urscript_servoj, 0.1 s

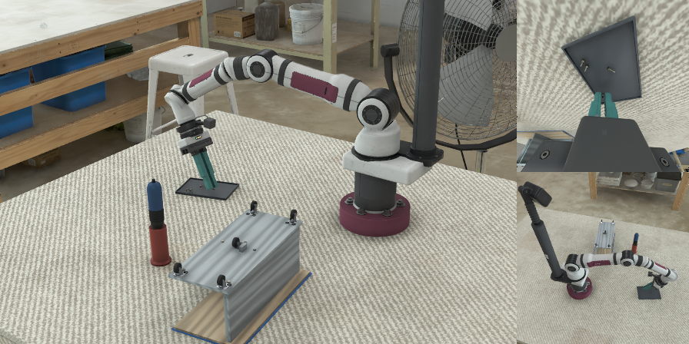R joints 80 71 50 -24 104 -17, 113 -430 30, 6 45 -89, -99 13 0, 6. Camera 1475 824 887, -71 -57 -41, -61 79 -3
servoj([1.3892, 1.2306, 0.8709, -0.4256, 1.8125, -0.2938])
rq_move(236)

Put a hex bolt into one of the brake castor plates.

servoj([1.4489, 1.1353, 1.0763, -0.2253, 1.6139, -0.0181])
rq_move(243)
